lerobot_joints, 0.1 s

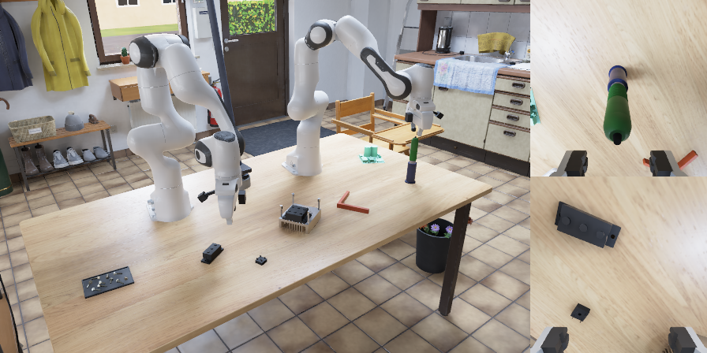R joints -9 -6 22 160 6 26 -45, 433 -284 142, 1 1 -100, -79 61 0, 79. L joints -18 -4 -18 137 -2 47 25, 453 647 248, 0 0 -100, 87 -50 0, 49. Camera 1549 -870 845, -76 50 -41, 56 83 -3
{"right_j1.pos": -8.9, "right_j2.pos": -6.4, "right_j3.pos": 21.5, "right_j4.pos": 159.7, "right_j5.pos": 6.0, "right_j6.pos": 26.2, "right_j7.pos": -45.4, "right_grip.pos": 99, "left_j1.pos": -17.6, "left_j2.pos": -4.1, "left_j3.pos": -18.4, "left_j4.pos": 136.6, "left_j5.pos": -1.7, "left_j6.pos": 47.3, "left_j7.pos": 25.0, "left_grip.pos": 61}

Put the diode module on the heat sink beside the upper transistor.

{"right_j1.pos": -13.6, "right_j2.pos": -4.0, "right_j3.pos": 18.6, "right_j4.pos": 161.3, "right_j5.pos": 2.7, "right_j6.pos": 22.3, "right_j7.pos": -38.6, "right_grip.pos": 99, "left_j1.pos": -17.6, "left_j2.pos": -4.1, "left_j3.pos": -18.4, "left_j4.pos": 136.6, "left_j5.pos": -1.7, "left_j6.pos": 47.3, "left_j7.pos": 25.0, "left_grip.pos": 61}
